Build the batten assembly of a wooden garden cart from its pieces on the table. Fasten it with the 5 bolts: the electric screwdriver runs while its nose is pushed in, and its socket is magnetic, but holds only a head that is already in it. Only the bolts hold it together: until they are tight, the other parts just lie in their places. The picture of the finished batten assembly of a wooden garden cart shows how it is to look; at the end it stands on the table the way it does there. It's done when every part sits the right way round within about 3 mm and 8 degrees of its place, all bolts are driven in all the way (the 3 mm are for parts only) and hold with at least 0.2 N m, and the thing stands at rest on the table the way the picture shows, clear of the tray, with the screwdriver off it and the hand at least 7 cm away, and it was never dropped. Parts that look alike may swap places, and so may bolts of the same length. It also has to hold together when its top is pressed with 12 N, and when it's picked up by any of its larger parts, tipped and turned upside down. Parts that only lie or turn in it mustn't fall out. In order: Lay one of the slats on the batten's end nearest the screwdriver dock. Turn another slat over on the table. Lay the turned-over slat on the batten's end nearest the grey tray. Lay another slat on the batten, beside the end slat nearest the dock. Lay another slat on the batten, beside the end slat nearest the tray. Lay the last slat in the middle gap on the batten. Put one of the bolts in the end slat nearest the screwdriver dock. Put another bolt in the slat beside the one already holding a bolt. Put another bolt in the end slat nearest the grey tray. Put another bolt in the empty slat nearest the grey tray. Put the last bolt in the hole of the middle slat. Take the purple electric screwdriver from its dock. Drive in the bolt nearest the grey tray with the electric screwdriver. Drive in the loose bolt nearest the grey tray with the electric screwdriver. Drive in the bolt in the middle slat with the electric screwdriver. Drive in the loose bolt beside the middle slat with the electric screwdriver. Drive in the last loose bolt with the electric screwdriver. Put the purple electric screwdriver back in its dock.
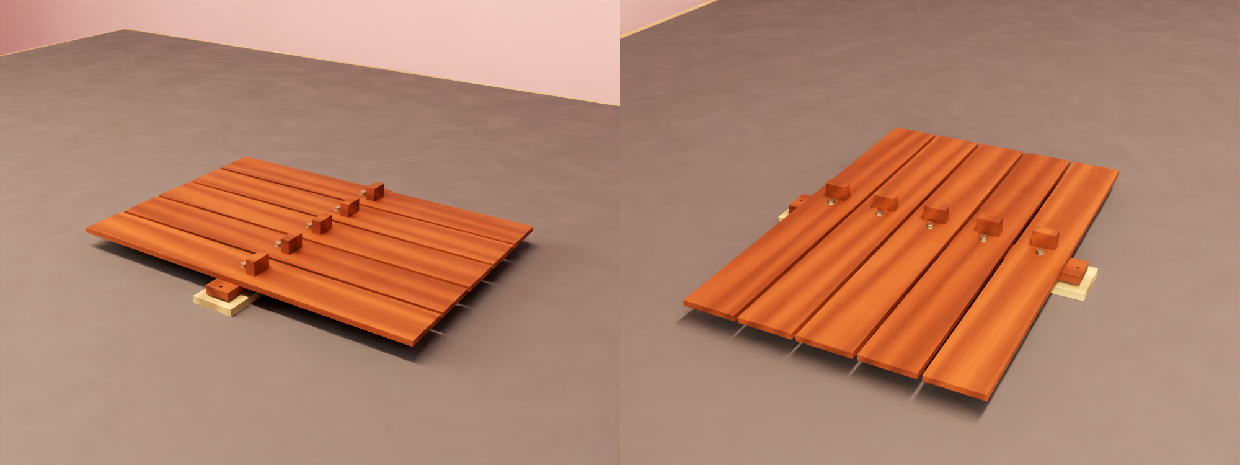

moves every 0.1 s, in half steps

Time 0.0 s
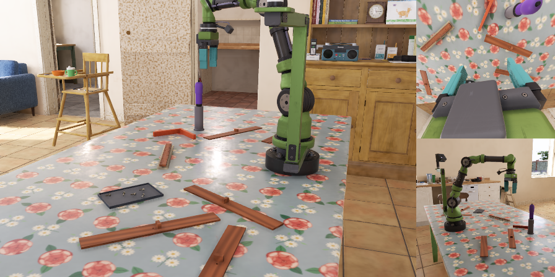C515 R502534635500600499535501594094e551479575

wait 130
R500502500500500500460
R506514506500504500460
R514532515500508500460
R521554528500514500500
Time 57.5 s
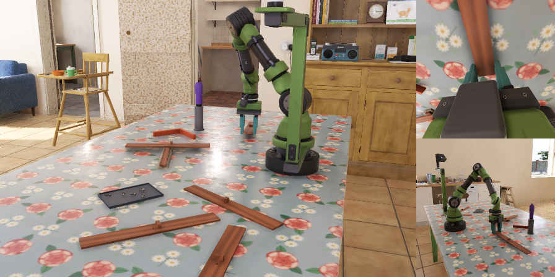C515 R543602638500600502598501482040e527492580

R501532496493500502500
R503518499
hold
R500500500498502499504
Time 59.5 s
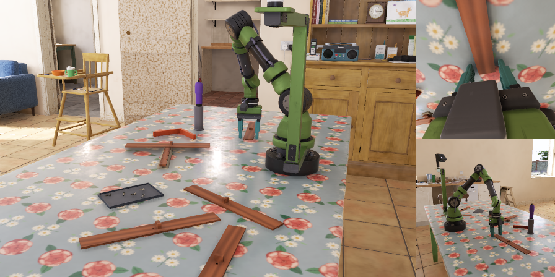C515 R543605638499600500598501482057e526495583

hold
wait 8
R499494502
R497480503
R496464505
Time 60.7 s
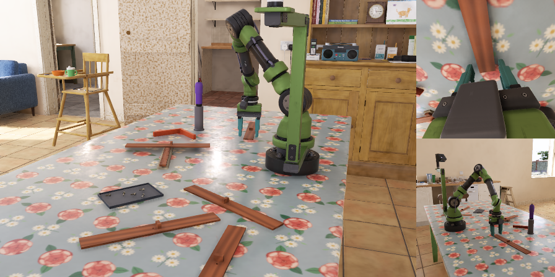C515 R542602638499600500598501482057e527494582

R498450506498500499500
R501448517497500501494
R508462540493500502500
R513480565491500501500
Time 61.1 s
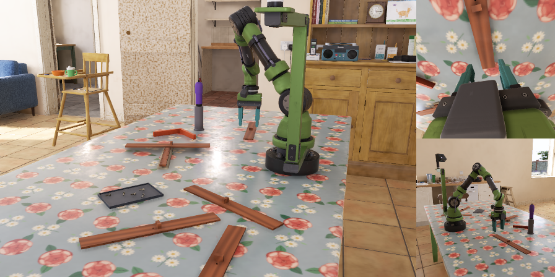C515 R543593645499600497598501482056e529492581

R518496583489500501500
R521506591489500503494
R520510588489500503500e514562588
R516508581489500503494
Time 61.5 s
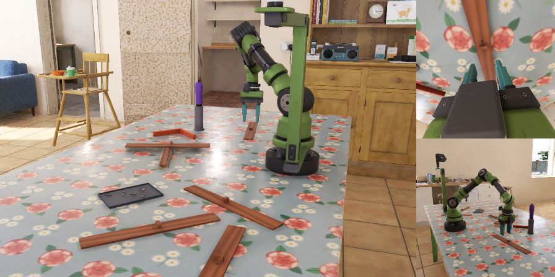C515 R547594663498599488598500482039e531502599

R511504571491500501500
R509502557495500503500
R506502542497500503500
R504502527497500501500
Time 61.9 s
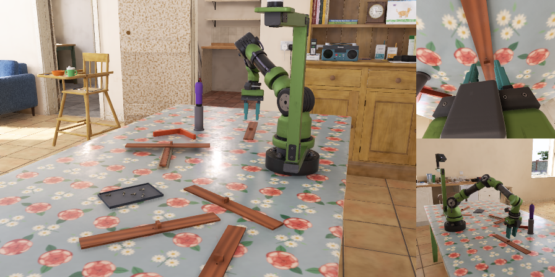C515 R549594674496598483598501481039e536512611

R502500513
R501500504500500500503
hold
hold
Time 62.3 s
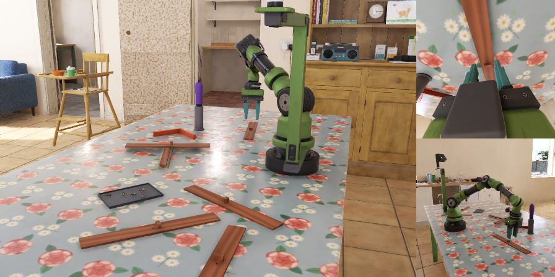C515 R549594675496598483598501482039e537514612

hold
R498500499500500500495
hold
R500500500
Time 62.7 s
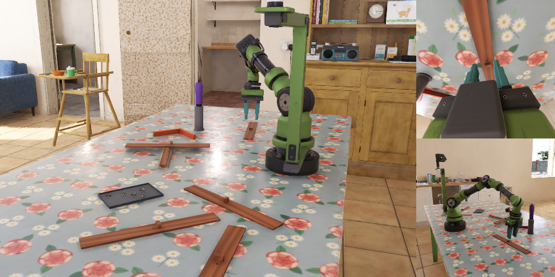C515 R549594675496598483598501482036e537514612

hold
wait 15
R498510487
R495522471
R492532466
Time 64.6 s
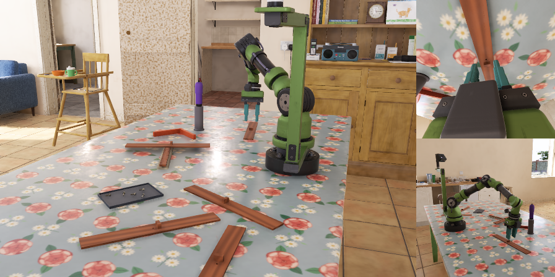C515 R549596672496598483598501481036e536513611

R491536468
R494534479
R499528491
R501516496
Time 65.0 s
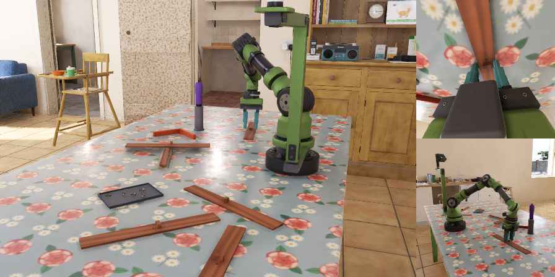C515 R548603668496598483598501482036e533513609

R501506498
hold
R500502500500500500464
hold
hold
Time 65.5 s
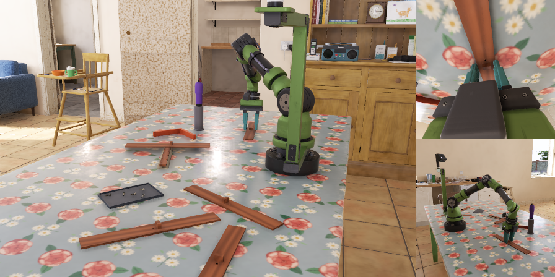C515 R548604667496598483598500481033e533513610

hold
hold
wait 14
R498500499
R498484499
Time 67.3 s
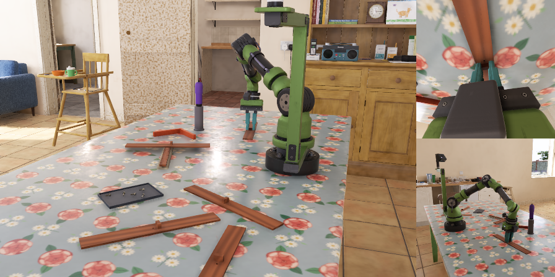C515 R548604667496598483598500481017e533513610

R499464497e497486489
R497448491500496500500
R489448475500492500500
R476458457500486500500
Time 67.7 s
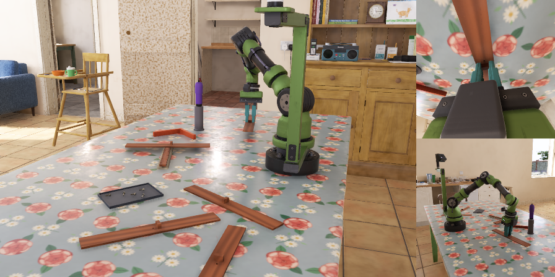C515 R546594664497599483599501485017e533507605

R461474437500478500500
R447488422498474499500
R439498414498472499500
R441500408500470500500
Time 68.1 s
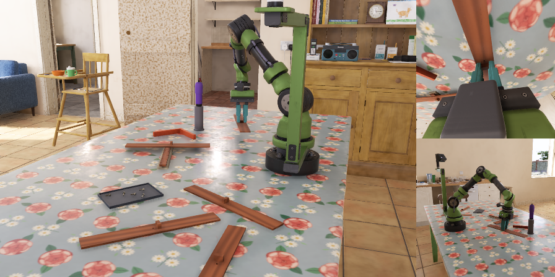C515 R535591647500599483600501505017e529498591

R446502405500468500500e488462425
R453500403498468499500
R458500403498466499500
R460498403498464499500
